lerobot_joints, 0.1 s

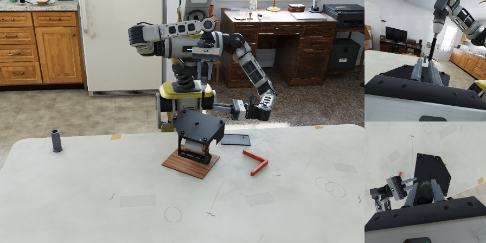R joints 117 15 -85 90 -83 101 -89, 450 -24 411, 32 -9 -94, -27 -96 0, 30. L joints 42 29 -41 79 -40 70 -85, 468 30 278, -16 -98 12, -99 15 -2, 17. Torso joints 422. Base. Camera 1886 -377 1037, -85 16 -49, 17 99 3
{"right_j1.pos": 116.5, "right_j2.pos": 14.9, "right_j3.pos": -85.5, "right_j4.pos": 90.3, "right_j5.pos": -83.4, "right_j6.pos": 101.3, "right_j7.pos": -89.3, "right_grip.pos": 27, "left_j1.pos": 42.2, "left_j2.pos": 29.3, "left_j3.pos": -40.9, "left_j4.pos": 78.8, "left_j5.pos": -39.7, "left_j6.pos": 70.2, "left_j7.pos": -85.2, "left_grip.pos": 15, "t1.pos": 422.0, "forward.pos": 0.0, "left.pos": 0.0, "turn_left.pos": 0.0}

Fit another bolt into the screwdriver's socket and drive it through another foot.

{"right_j1.pos": 115.9, "right_j2.pos": 21.0, "right_j3.pos": -83.7, "right_j4.pos": 101.9, "right_j5.pos": -82.0, "right_j6.pos": 100.5, "right_j7.pos": -87.6, "right_grip.pos": 0, "left_j1.pos": 28.4, "left_j2.pos": 32.5, "left_j3.pos": -32.8, "left_j4.pos": 92.0, "left_j5.pos": -33.6, "left_j6.pos": 55.9, "left_j7.pos": -86.0, "left_grip.pos": 15, "t1.pos": 422.1, "forward.pos": 0.0, "left.pos": 0.0, "turn_left.pos": 0.0}
